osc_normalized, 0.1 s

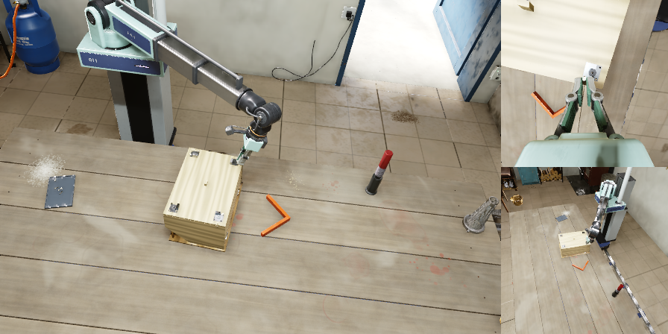R 530 592 185, 7 -31 -95, -98 -18 -1, 6. Base. Camera 1567 637 1339, -66 -1 -75, -10 99 8

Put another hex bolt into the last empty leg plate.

[0.000, 0.000, 0.000, 0.000, 0.000, 0.000, 0.90, 0.000, 0.000, 0.000]
